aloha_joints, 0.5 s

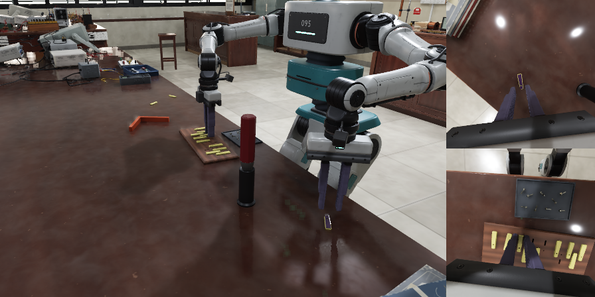R joints 82 23 -97 85 -97 79 -110, 490 -88 23, 0 0 -100, 13 99 0, 20. L joints 64 67 -67 73 -99 86 -124, 479 511 48, 0 0 -100, 78 -63 0, 27. Torso joints 320. Base. Camera 1022 988 489, -44 -80 -40, -88 48 0
[1.122, 1.161, -1.178, 1.283, -1.732, 1.504, -2.160, 0.21, 1.424, 0.396, -1.689, 1.480, -1.688, 1.387, -1.912, 0.15, 0.320, 0.000, 0.000, 0.000]

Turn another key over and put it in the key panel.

[1.078, 1.146, -1.189, 1.269, -1.738, 1.447, -2.157, 0.21, 1.423, 0.395, -1.689, 1.479, -1.689, 1.387, -1.912, 0.16, 0.320, 0.000, 0.000, 0.000]
